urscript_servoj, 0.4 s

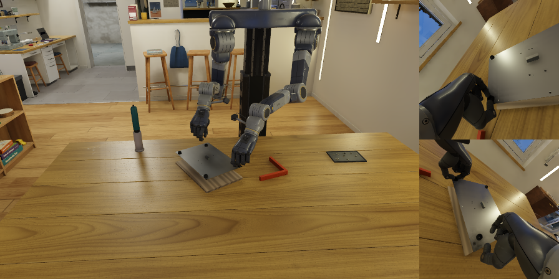R joints -20 -19 38 119 8 -64 5, 376 -323 88, 4 -2 -100, 95 -31 4, 14, tips 17 26 106, 17 68 107, 7 43 74, -10 40 66, -22 39 60. L joints -28 48 -23 40 13 -46 6, 574 -183 60, 5 -3 -100, -78 63 -6, 1, tips 18 -34 106, 19 -56 107, 7 -44 69, -10 -42 61, -21 -40 55. Torso joints 620. Base. Camera 1568 -333 677, -90 3 -44, 4 100 -2
servoj([-0.3528, -0.3232, 0.6549, 2.0744, 0.1353, -1.1211, 0.0893]) # right
rq_move(217) # right
set_thumb([0.017, 0.026, 0.106]) # right
set_index([0.017, 0.068, 0.107]) # right
set_middle([0.007, 0.043, 0.074]) # right
set_ring([-0.010, 0.040, 0.066]) # right
set_little([-0.022, 0.039, 0.060]) # right
servoj([-0.4949, 0.8327, -0.4001, 0.7015, 0.2245, -0.7971, 0.1024]) # left
rq_move(252) # left
set_thumb([0.018, -0.034, 0.106]) # left
set_index([0.019, -0.056, 0.107]) # left
set_middle([0.007, -0.044, 0.069]) # left
set_ring([-0.010, -0.042, 0.061]) # left
set_little([-0.021, -0.040, 0.055]) # left
set_torso([0.620])
set_base([0.000, 0.000, 0.0000])

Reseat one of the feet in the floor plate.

rq_move(218) # right
set_thumb([0.016, 0.026, 0.106]) # right
set_little([-0.021, 0.039, 0.060]) # right
servoj([-0.4867, 0.8357, -0.3986, 0.7516, 0.2212, -0.8474, 0.1055]) # left
rq_move(255) # left
set_thumb([0.018, -0.036, 0.106]) # left
set_index([0.019, -0.055, 0.106]) # left
set_base([0.000, 0.000, -0.0001])
